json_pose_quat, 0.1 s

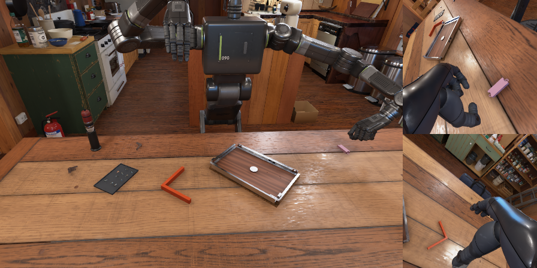R 462 -228 481, 0 0 -100, 100 0 0, 96, tips 15 -12 123, 21 106 124, 4 106 125, -13 107 122, -28 104 102. L 398 512 82, 0 0 -100, 1 100 0, 19, tips 16 -21 108, 18 -66 106, 7 -44 73, -10 -40 65, -21 -39 59. Base. Camera 1195 -221 658, -84 5 -54, 6 100 0
{"right": {"position": [0.462, -0.228, 0.481], "rotation": [0.001, 0.708, 0.706, 0.000], "gripper": 0.096, "thumb": [0.015, -0.012, 0.123], "index": [0.021, 0.106, 0.124], "middle": [0.004, 0.106, 0.125], "ring": [-0.013, 0.107, 0.122], "little": [-0.028, 0.104, 0.102]}, "left": {"position": [0.398, 0.512, 0.082], "rotation": [0.001, 0.007, 1.000, -0.002], "gripper": 0.019, "thumb": [0.016, -0.021, 0.108], "index": [0.018, -0.066, 0.106], "middle": [0.007, -0.044, 0.073], "ring": [-0.010, -0.040, 0.065], "little": [-0.021, -0.039, 0.059]}, "base": [0.000, 0.000, 0.000]}

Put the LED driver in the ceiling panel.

{"right": {"rotation": [0.000, 0.708, 0.706, 0.000]}, "left": {"gripper": 0.001, "thumb": [0.017, -0.033, 0.102], "index": [0.020, -0.056, 0.102], "middle": [0.007, -0.043, 0.071], "ring": [-0.010, -0.040, 0.062], "little": [-0.020, -0.039, 0.056]}}
